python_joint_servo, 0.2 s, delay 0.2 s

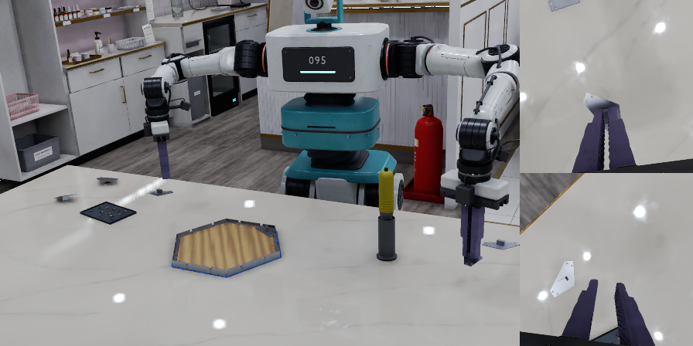R joints 113 110 -117 129 -99 91 -103, 258 -452 93, 0 0 -100, 84 54 0, 26. L joints 98 53 -116 67 102 -74 -14, 538 441 74, 0 0 -100, 43 90 0, 7. Torso joints 329. Base. Camera 1833 517 721, -87 -37 -34, -36 93 -7
right.servo_j([1.977, 1.924, -2.041, 2.244, -1.727, 1.589, -1.796])
right.gripper.move(0.026)
left.servo_j([1.707, 0.924, -2.024, 1.167, 1.789, -1.291, -0.251])
left.gripper.move(0.007)
torso.move(0.329)
base.move(0.000, 0.000, 0.000)

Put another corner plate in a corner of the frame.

right.servo_j([1.947, 2.018, -2.018, 2.230, -1.758, 1.589, -1.605])
left.servo_j([1.691, 0.707, -2.015, 1.068, 1.835, -1.295, -0.180])
left.gripper.move(0.000)
torso.move(0.327)
